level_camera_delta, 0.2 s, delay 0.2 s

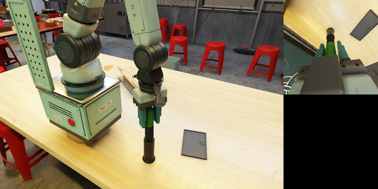R 23 400 497, 0 100 0, 90 0 43, 42. Camera 579, 0 51 86, 100 1 0

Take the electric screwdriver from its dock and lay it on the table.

R500497500500500500518
